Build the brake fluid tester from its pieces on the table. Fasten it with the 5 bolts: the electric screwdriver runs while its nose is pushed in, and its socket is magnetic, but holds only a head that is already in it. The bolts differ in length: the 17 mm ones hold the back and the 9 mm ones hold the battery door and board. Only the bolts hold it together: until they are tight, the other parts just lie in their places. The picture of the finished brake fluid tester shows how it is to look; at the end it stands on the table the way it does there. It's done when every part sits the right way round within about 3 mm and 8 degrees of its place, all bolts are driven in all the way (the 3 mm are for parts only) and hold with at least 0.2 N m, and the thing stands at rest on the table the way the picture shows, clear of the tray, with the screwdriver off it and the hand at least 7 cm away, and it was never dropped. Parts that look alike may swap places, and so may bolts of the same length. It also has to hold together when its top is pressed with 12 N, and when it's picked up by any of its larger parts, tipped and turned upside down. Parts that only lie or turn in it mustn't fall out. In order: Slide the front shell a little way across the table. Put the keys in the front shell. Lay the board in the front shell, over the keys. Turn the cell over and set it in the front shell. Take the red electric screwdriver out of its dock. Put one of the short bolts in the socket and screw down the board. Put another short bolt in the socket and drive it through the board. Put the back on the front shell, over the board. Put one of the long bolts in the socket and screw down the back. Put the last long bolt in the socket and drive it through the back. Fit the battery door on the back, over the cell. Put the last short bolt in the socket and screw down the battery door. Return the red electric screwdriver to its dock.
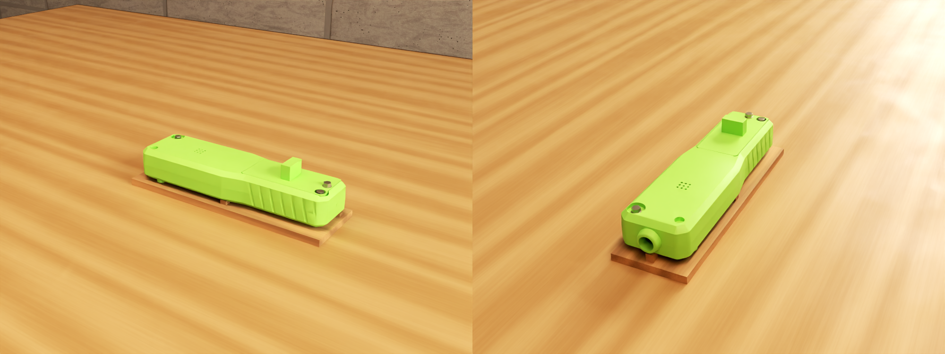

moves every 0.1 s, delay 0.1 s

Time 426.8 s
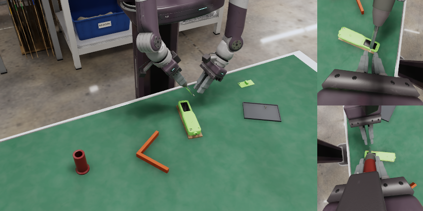C544 R520685477548584523547497412032e486580503 L539706486451584476456500590016e567592520

hold
hold
hold
hold
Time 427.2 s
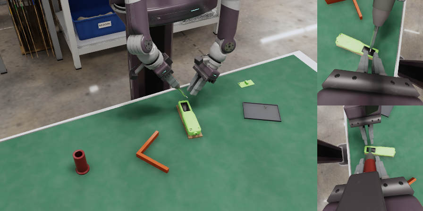C544 R517685475548585523547498412032e482579501 L536706484451583476456500590016e564592518

hold
hold
hold
hold
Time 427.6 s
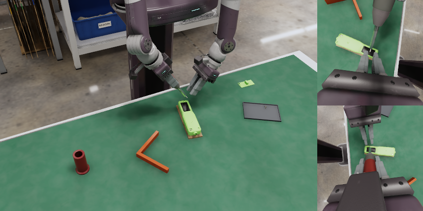C544 R516685475548584523547497412032e481580501 L535706484451584476456500590016e563592518

hold
hold
hold
hold
